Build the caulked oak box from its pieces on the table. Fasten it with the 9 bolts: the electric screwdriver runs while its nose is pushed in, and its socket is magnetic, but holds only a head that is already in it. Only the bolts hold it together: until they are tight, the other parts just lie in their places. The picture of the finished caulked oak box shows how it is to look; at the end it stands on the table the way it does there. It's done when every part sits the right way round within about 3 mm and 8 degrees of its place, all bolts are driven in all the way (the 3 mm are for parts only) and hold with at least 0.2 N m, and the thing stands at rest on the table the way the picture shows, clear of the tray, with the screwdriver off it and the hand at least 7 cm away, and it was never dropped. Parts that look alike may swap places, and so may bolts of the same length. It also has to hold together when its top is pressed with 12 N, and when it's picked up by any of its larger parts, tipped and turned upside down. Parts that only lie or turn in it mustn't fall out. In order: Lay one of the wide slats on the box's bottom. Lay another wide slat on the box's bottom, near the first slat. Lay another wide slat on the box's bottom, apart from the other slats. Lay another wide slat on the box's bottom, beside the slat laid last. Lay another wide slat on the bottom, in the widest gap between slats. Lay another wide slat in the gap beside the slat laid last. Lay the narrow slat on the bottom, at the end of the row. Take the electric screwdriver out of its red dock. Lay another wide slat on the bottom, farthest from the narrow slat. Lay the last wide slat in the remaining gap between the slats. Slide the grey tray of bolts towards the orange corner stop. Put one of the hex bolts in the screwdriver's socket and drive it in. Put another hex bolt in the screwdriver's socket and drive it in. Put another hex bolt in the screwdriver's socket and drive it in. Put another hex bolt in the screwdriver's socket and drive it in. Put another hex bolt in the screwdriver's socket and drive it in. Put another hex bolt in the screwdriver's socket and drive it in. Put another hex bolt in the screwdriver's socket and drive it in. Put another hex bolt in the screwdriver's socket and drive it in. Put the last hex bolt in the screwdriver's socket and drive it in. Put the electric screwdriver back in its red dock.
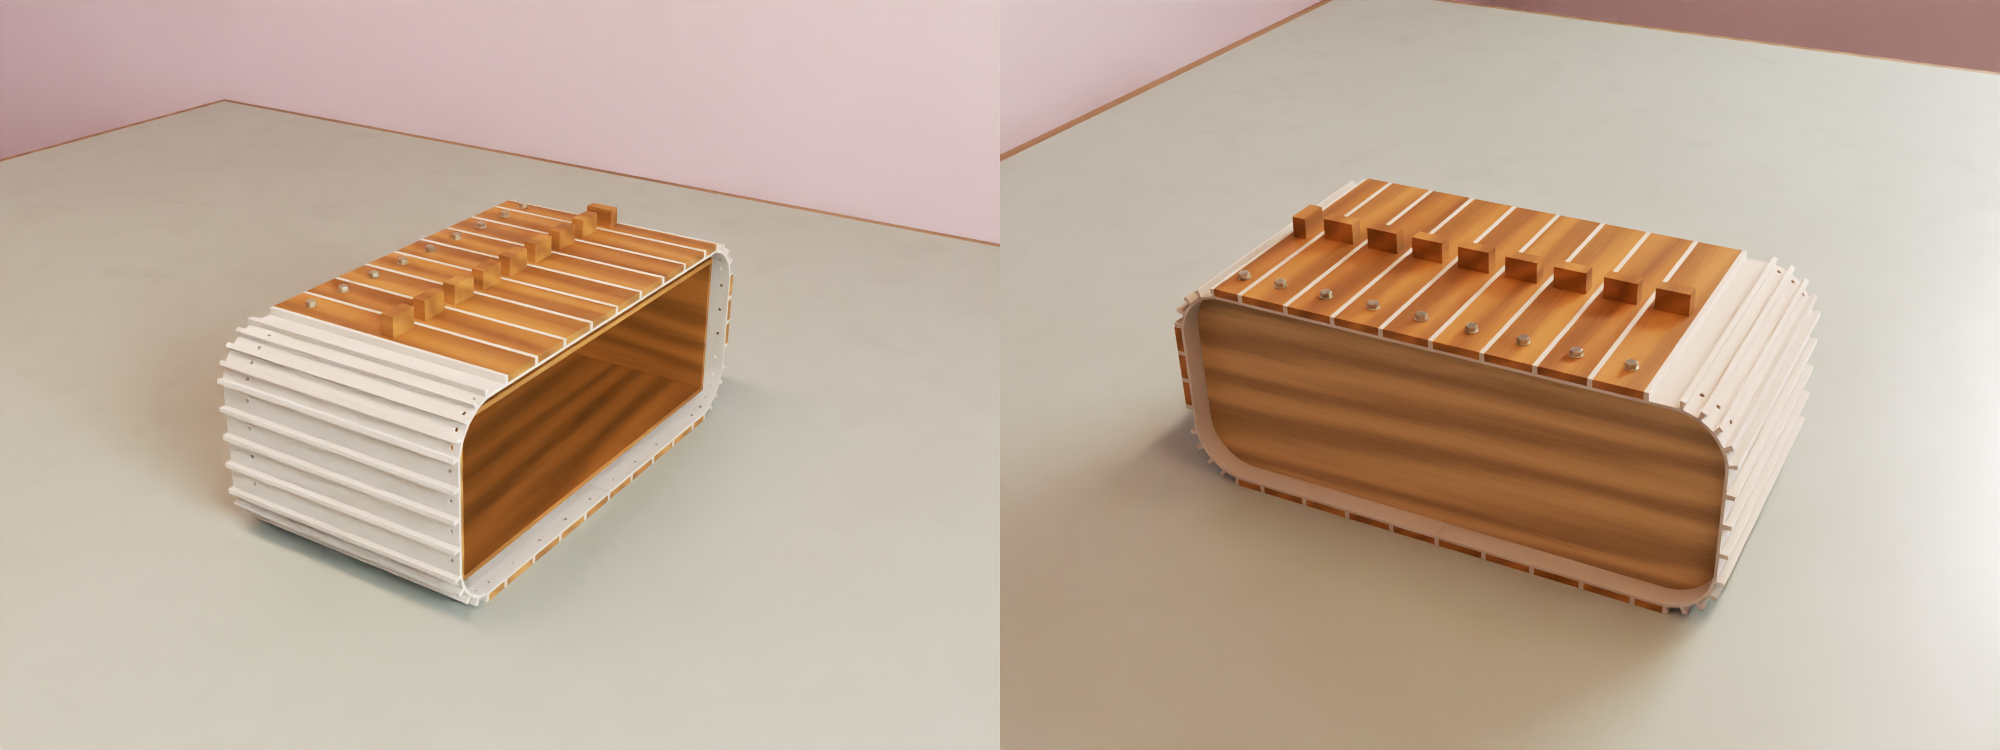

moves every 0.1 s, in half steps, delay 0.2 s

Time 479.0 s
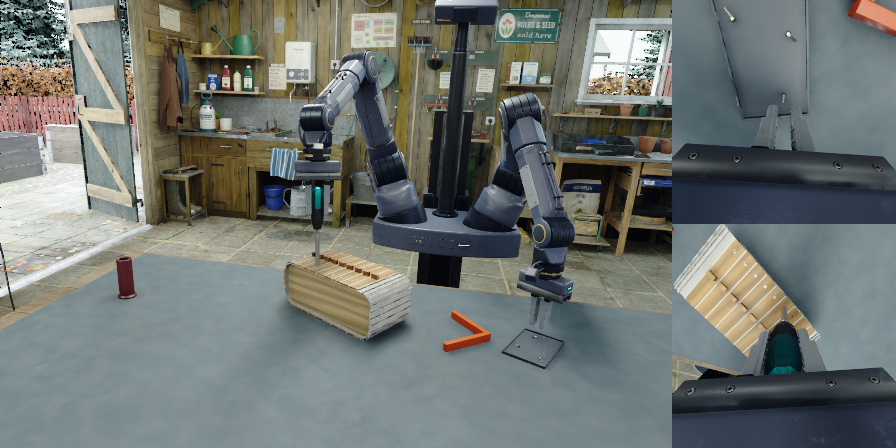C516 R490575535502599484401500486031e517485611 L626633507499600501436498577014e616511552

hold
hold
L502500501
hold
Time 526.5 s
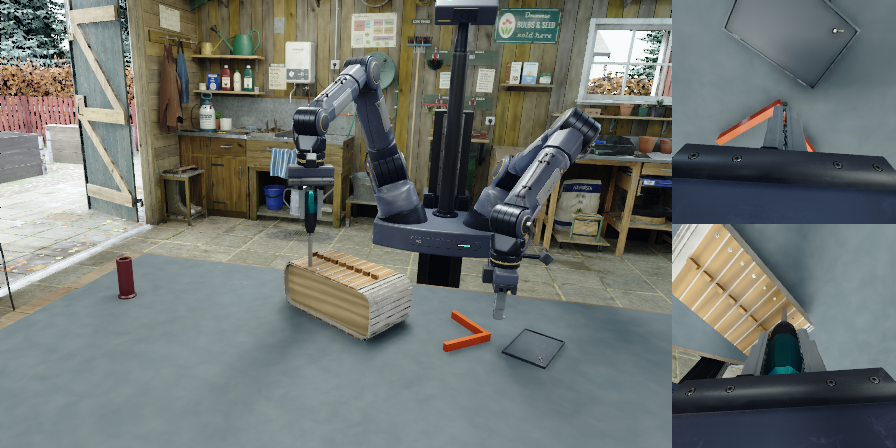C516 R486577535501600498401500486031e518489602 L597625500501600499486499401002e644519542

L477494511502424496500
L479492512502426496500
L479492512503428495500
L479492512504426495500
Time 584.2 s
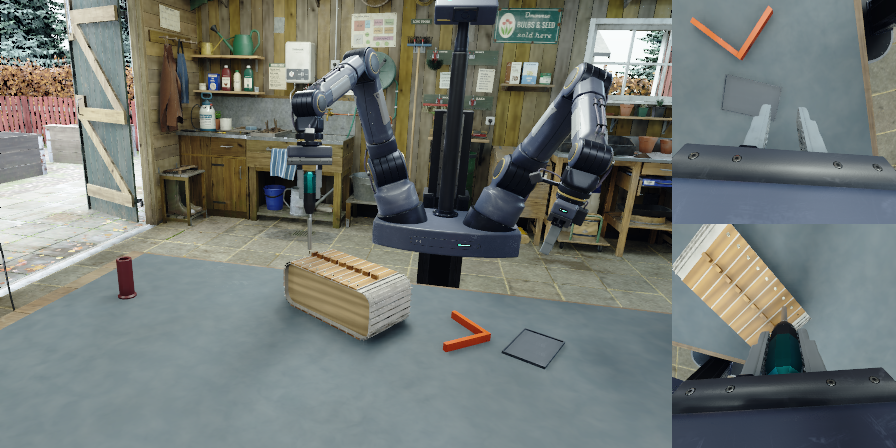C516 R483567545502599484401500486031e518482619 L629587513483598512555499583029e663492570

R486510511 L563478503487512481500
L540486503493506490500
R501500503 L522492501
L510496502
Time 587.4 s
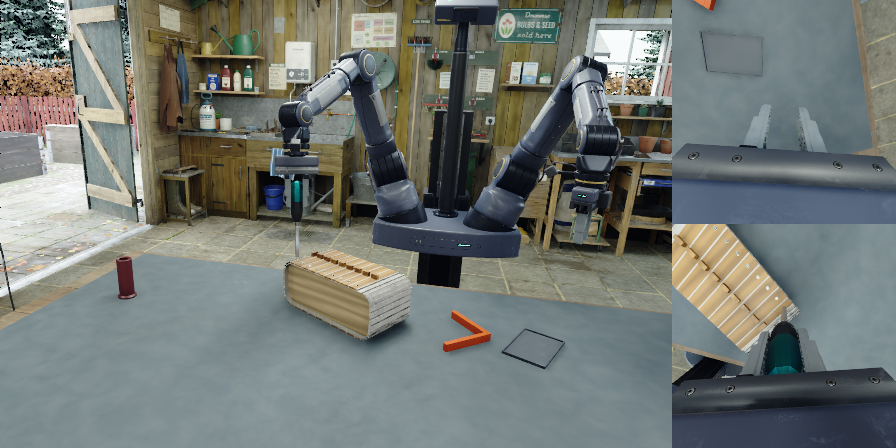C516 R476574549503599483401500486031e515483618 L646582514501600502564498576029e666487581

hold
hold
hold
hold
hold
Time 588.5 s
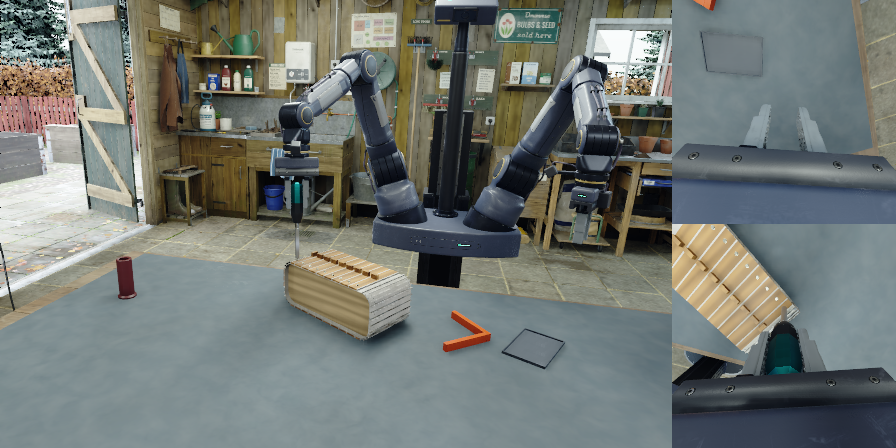C516 R476575547502599487401500486031e516484615 L646582514501600501564498576029e666487581

R501498489510500502500
R502500490508500502500
R501502494506500501500
R501504498
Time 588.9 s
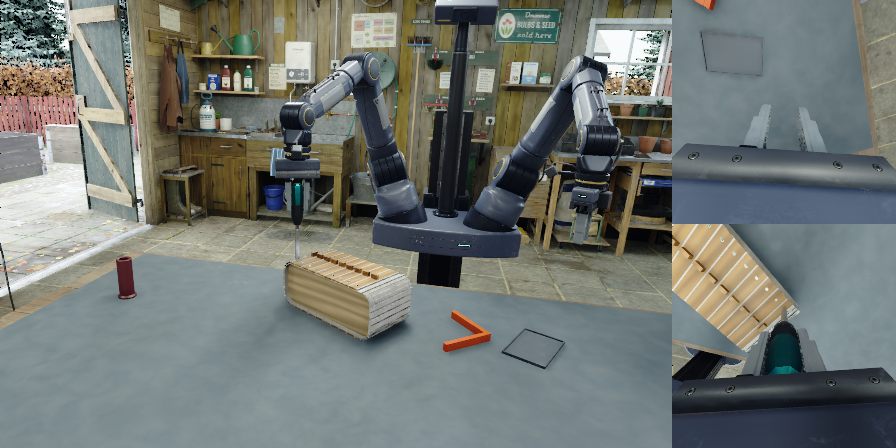C516 R477575544500600495401500486031e518486608 L646582514501600501564498576029e666487581

R499506502
R499508502
R501508503
R501508503
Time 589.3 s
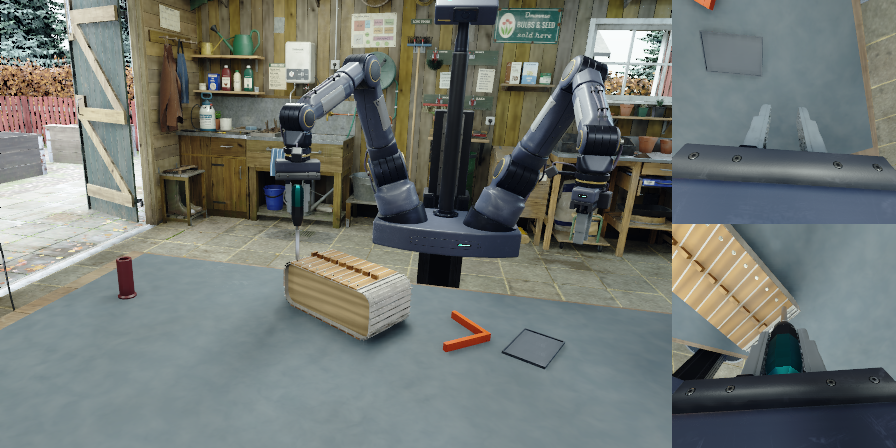C516 R477576544500600498401500486031e518487605 L646582514501600501564498576029e666487581

hold
hold
hold
hold
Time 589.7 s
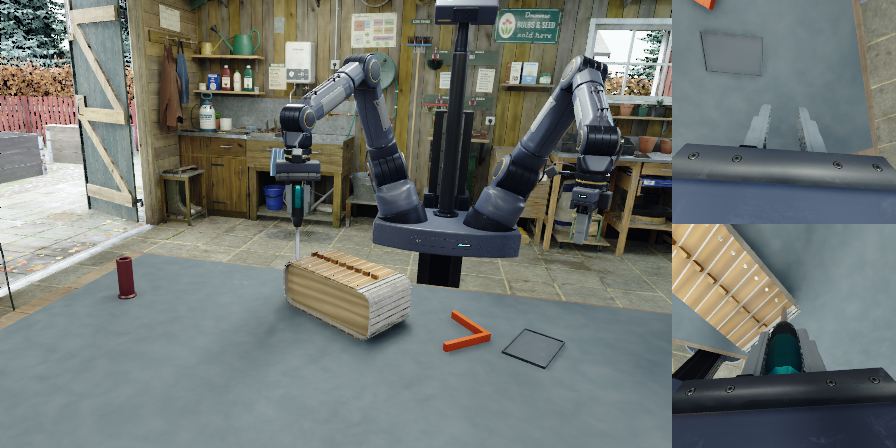C516 R477576544500600497401500486031e518487605 L646582514501600501564498576029e666487581

hold
R501508503
hold
hold
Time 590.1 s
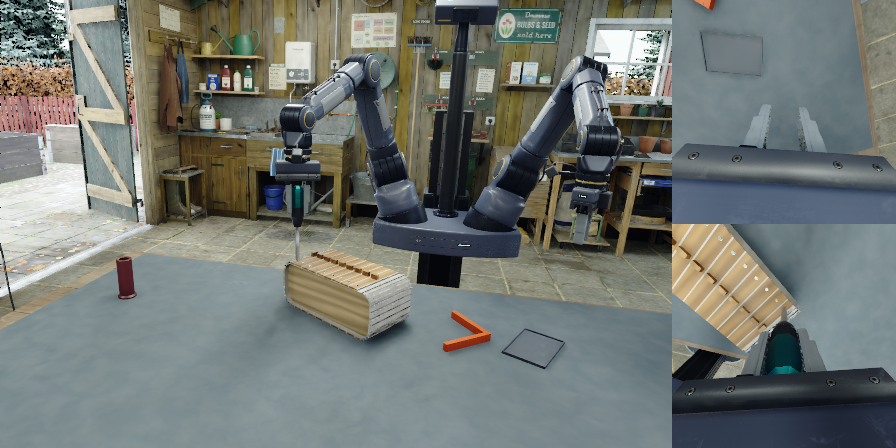C516 R477576544500600498401500486031e518487605 L646582514501600502564498576029e666487581

R499506502
hold
hold
hold
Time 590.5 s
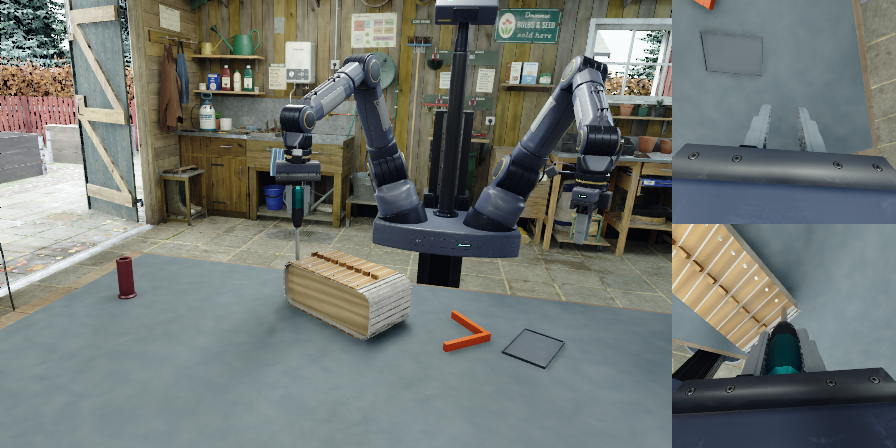C516 R477576544500600498401500486031e518487605 L646582514501600501564498576029e666487581

hold
R501508503
hold
R499506502
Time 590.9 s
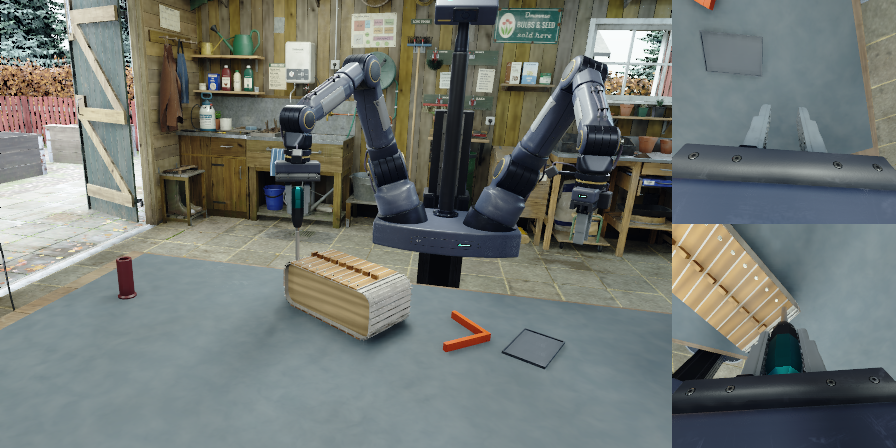C516 R477576544500600498401500486031e518487605 L646582514501600501564498576029e666487581

R499506502
hold
hold
hold
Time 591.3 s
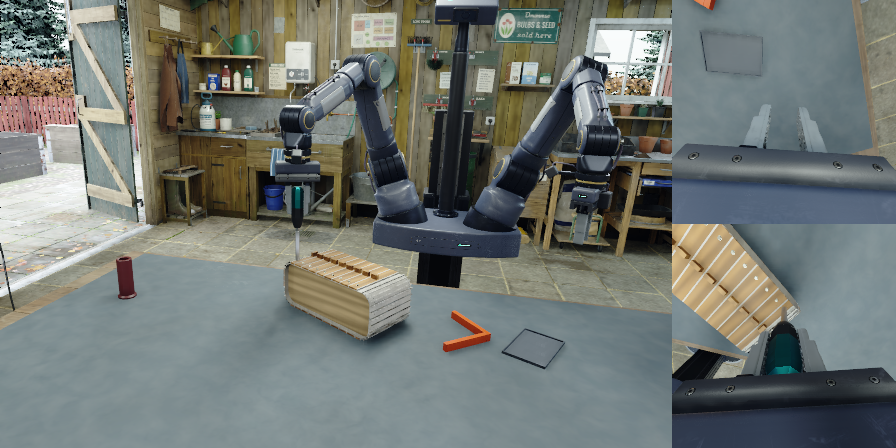C516 R477577544500600498401500486031e518487605 L646582514501600501564498576029e666487581

hold
R501508503
hold
hold
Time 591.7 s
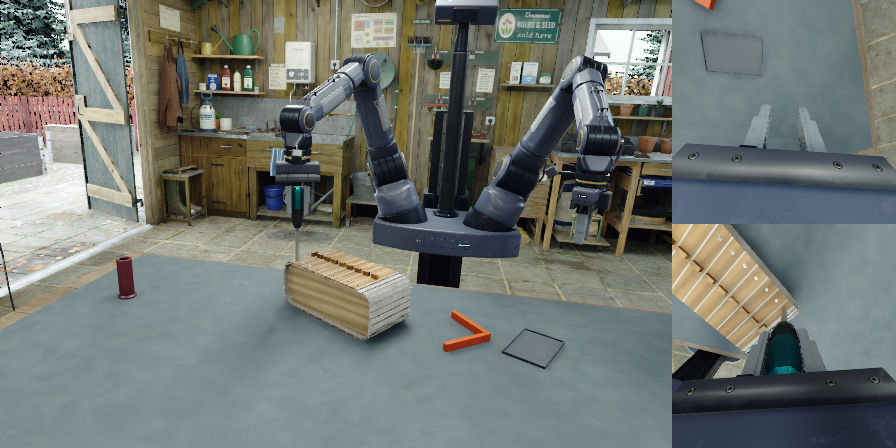C516 R477577544500600498401500486031e518487605 L646582514501600501564498576029e666487581

R499506502
hold
hold
hold
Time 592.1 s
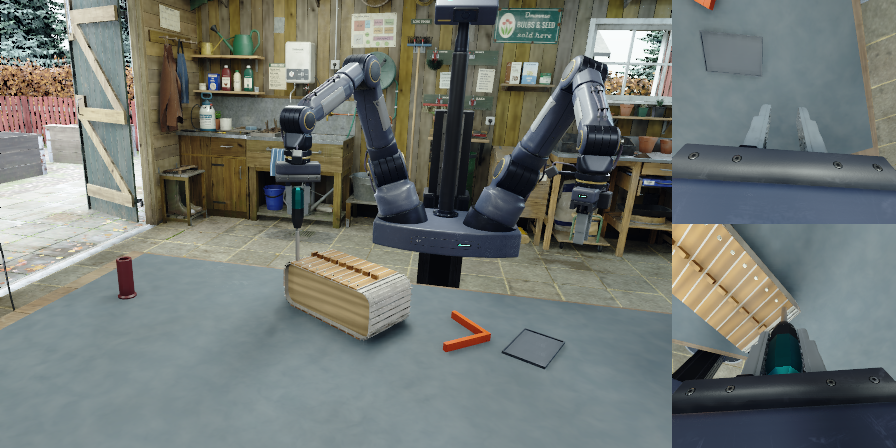C516 R477577544500600498401500486031e518487605 L646582514501600501564498576029e666487581

hold
hold
hold
hold
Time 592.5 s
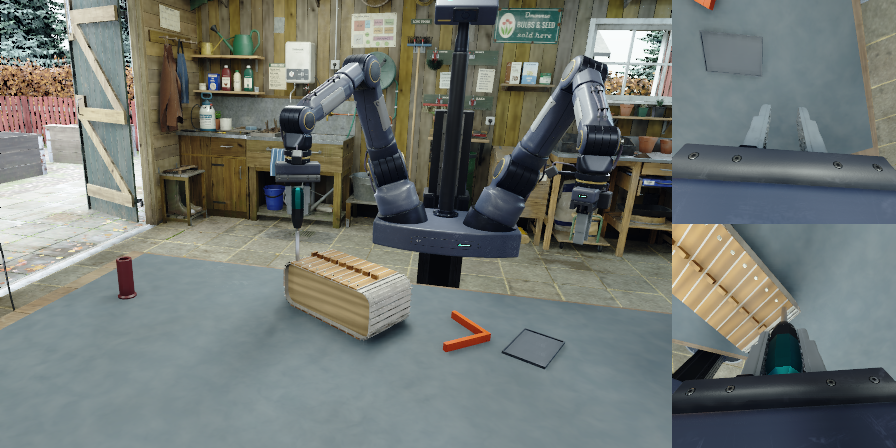C516 R477577544500600498401500486031e518487605 L646582514501600501564498576029e666487581

hold
hold
hold
hold
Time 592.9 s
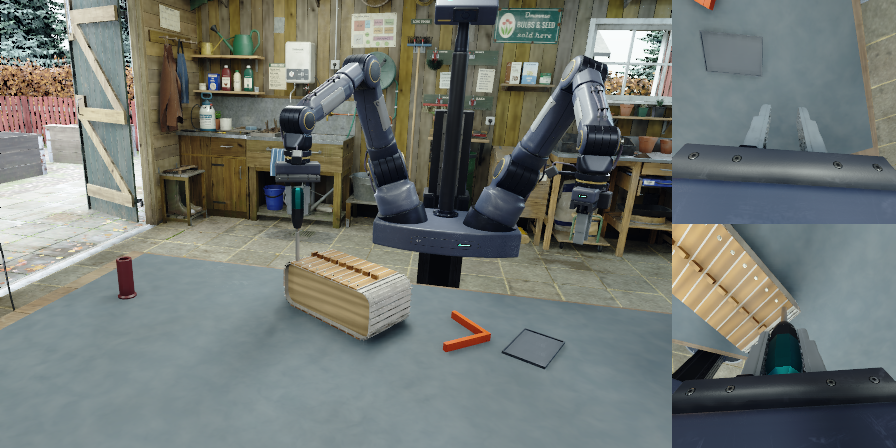C516 R477577544500600498401500486031e518487605 L646582514501600501564498576029e666487581

hold
hold
hold
hold
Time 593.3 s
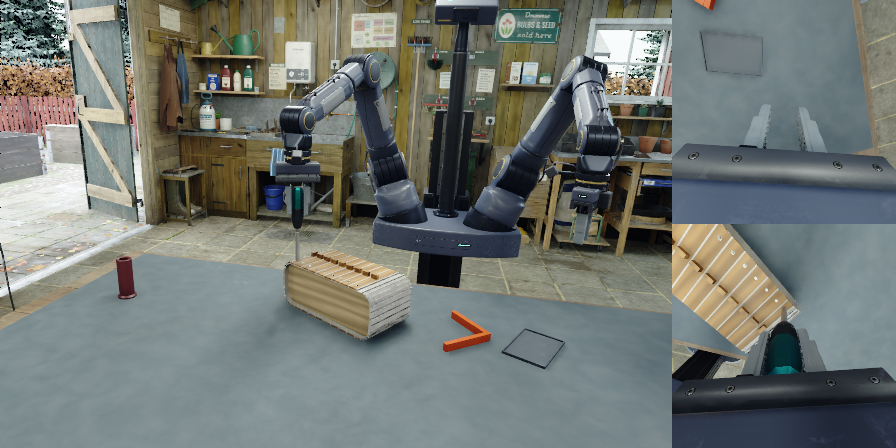C516 R477577544500600498401500486031e518487605 L646582514501600501564498576029e666487581

hold
hold
hold
hold
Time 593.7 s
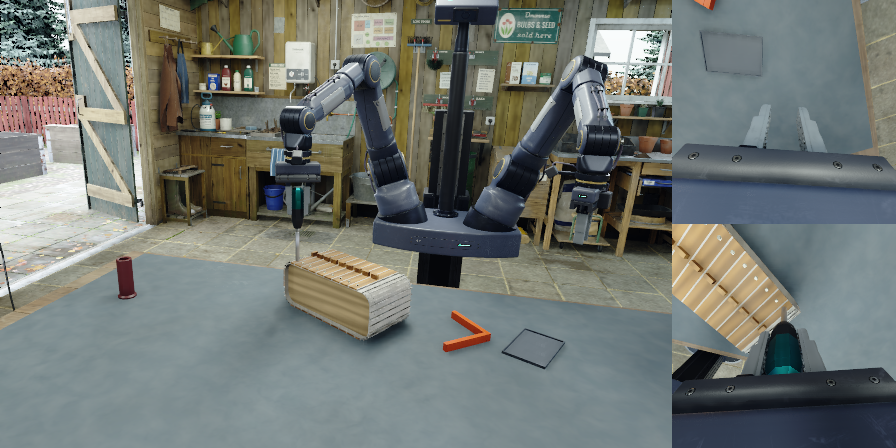C516 R477577544500600498401500485031e518487605 L646582514501600501564498576029e666487581

hold
hold
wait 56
R499500502
R496496503498500499500
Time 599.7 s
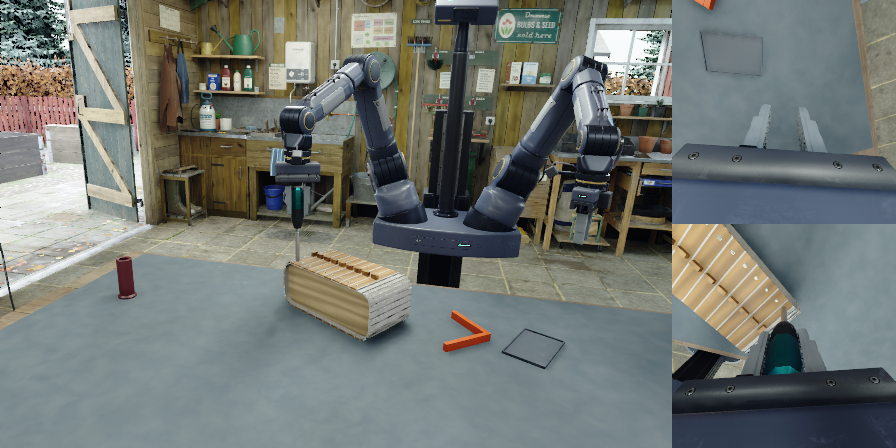C516 R477577544500600498401500486031e518487605 L646582514501600501564498576029e666487581

R486494502498500490500
R474498503498500481500
R465500504497500474500
R463502505497500472500
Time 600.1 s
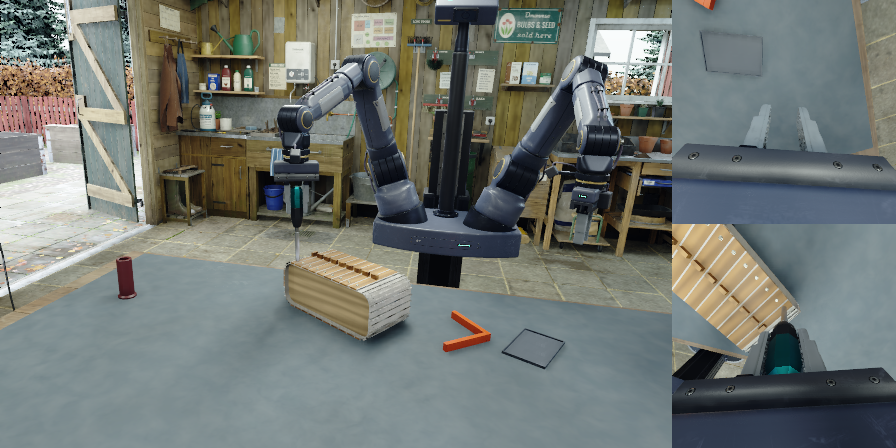C516 R476576544504600497401503485031e516488604 L646582514501600502564498576029e666487581

R463504503498502471500
R463504503497502472500
R465506504496500471500
R469504505497500474500
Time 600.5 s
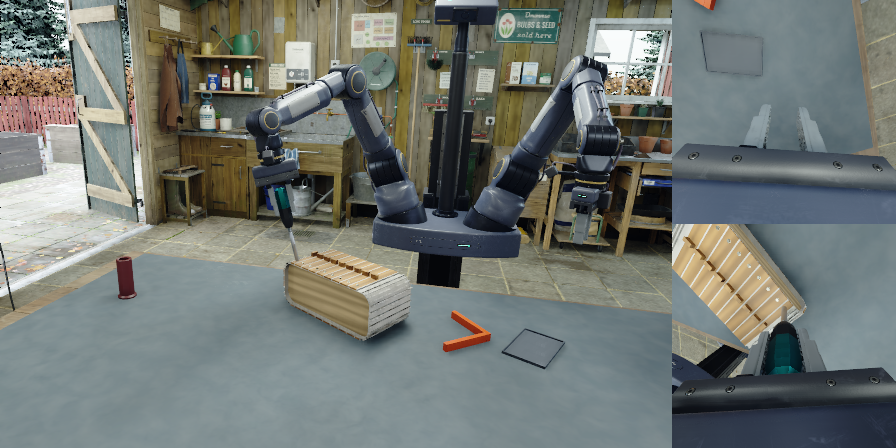C516 R468577544526596496404525485031e506496599 L646582514501600501564498576029e666487581

R480494504500500482500
R492484503500500491500
R504458502500500500500
R510432502501502507500
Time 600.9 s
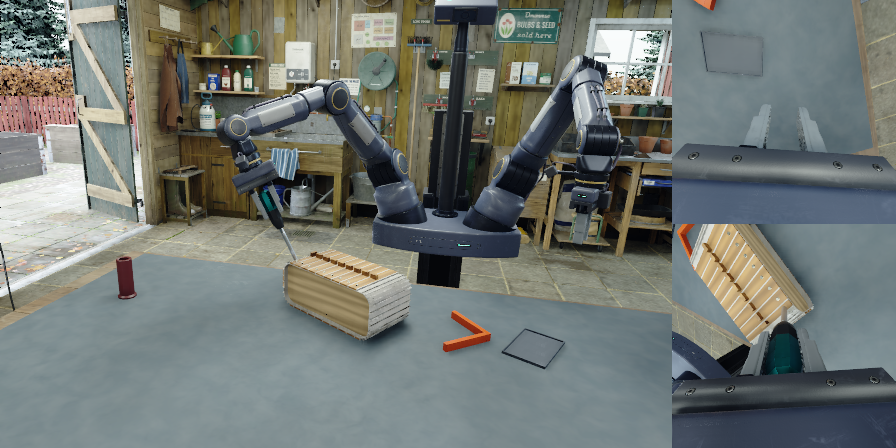C516 R462579544544590495411543485031e496506595 L646582514501600501564498576029e666487581

R529422505502502519500
R552430507503500526500
R574450506503500532500
R588472506504500535500
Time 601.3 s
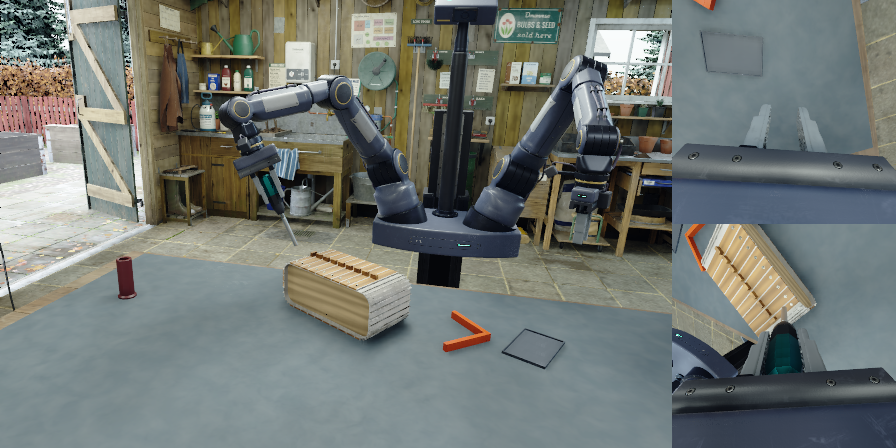C516 R464567545539592495408538486031e500500598 L646582514501600502564498576029e666487581

R594490506504498533500
R592496505505498531500
R582496505503500526500
R573494503502498519500
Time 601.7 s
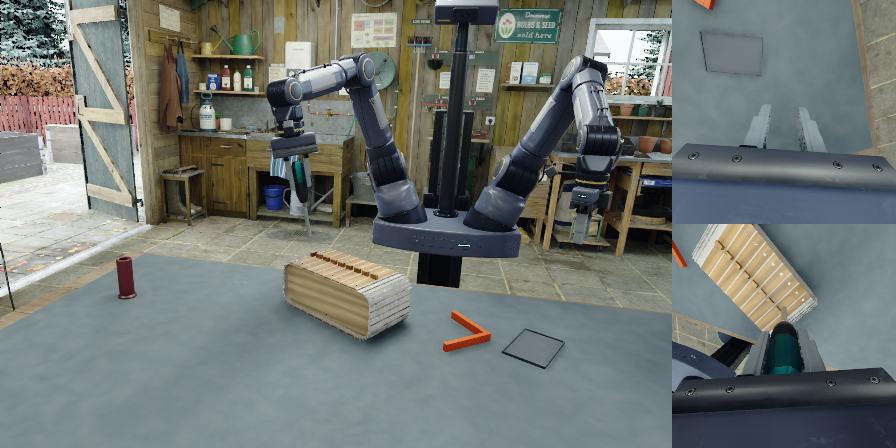C516 R482560546515599498402514486031e516485611 L646582514501600502564498576029e666487581

R553494505502498510500
R536492503
R516494503
R505496503500500500500
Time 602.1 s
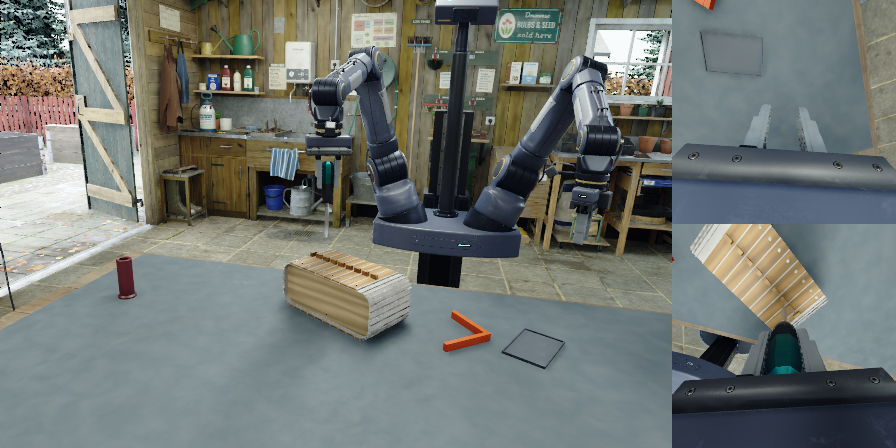C516 R497560546500600500401500485031e521481619 L646582514501600502564498576029e666487581

hold
hold
hold
B499497503
B497489511
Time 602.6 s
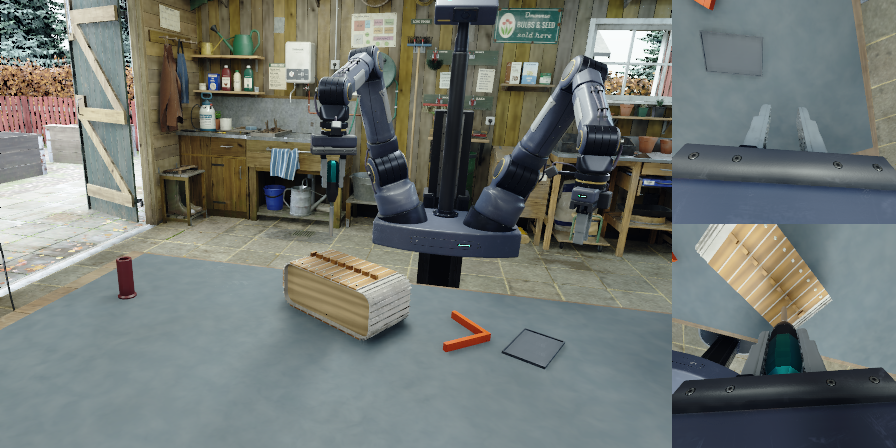C516 R499559546500600500401500486031e522481619 L646582514501600502564498576029e666487581

B494478521
B492467531
B490457540
B488449548
